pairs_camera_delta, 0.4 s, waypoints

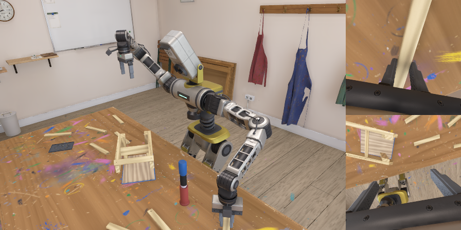R -258 -233 1419, 6 90 42, -55 -32 77, 110. L 210 426 982, 6 91 42, 98 3 -21, 27. Base. Camera 868, -6 -91 -42

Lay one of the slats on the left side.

R: position x=+0 y=+0 z=+0 rotation rx=+0.0 ry=+0.0 rz=+0.1 | L: position x=-52 y=-152 z=-33 rotation rx=-1.0 ry=+6.6 rz=+2.5 grip=-27
